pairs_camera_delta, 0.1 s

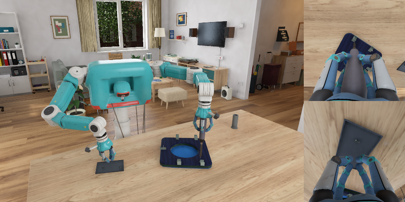R -231 315 1128, 20 91 37, 24 -41 88, 14, tips 0 -14 123, 13 0 123, 0 14 123, -14 0 123. L 260 146 1066, 1 94 33, -30 32 -90, 22, tips 0 17 122, 18 0 122, 0 -18 122, -17 0 122. Base. Camera 703, -2 -95 -32

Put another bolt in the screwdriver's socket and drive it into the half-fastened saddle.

R: position x=-12 y=+2 z=-1 rotation rx=-4.6 ry=-20.0 rz=-4.2 thumb thumb_x=+0 thumb_y=+0 thumb_z=+0 index index_x=+0 index_y=+0 index_z=+0 middle middle_x=+0 middle_y=+0 middle_z=+0 ring ring_x=+1 ring_y=+0 ring_z=+0 | L: position x=+0 y=-1 z=+0 grip=-15 thumb thumb_x=+0 thumb_y=-30 thumb_z=-23 index index_x=-42 index_y=-3 index_z=-40 middle middle_x=+1 middle_y=+43 middle_z=-43 ring ring_x=+41 ring_y=-3 ring_z=-39 | base forward=+0 left=+0 turn_left=+0.0
